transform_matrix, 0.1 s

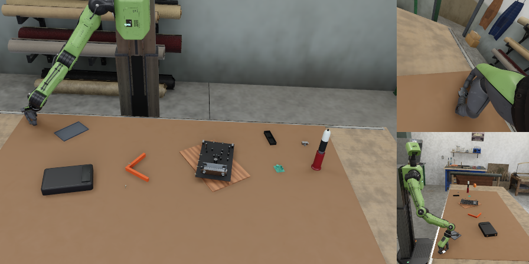R 369 -549 755, 4 -5 -100, -77 -64 0, 12, tips 17 28 106, 18 66 107, 7 45 63, -10 43 56. Base. Camera 2048 157 1953, -79 9 -60, 8 100 4
matrix: 0.642 -0.766 0.042 0.369 -0.764 -0.643 -0.045 -0.549 0.062 -0.003 -0.998 0.755; gripper: 0.012; thumb: 0.017 0.028 0.106; index: 0.018 0.066 0.107; middle: 0.007 0.045 0.063; ring: -0.010 0.043 0.056
base: 0.000 0.000 0.000

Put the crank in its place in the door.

matrix: 0.643 -0.765 0.039 0.369 -0.764 -0.644 -0.047 -0.549 0.061 0.000 -0.998 0.754; gripper: 0.000; thumb: 0.018 0.043 0.100; index: 0.020 0.052 0.101; ring: -0.010 0.042 0.057
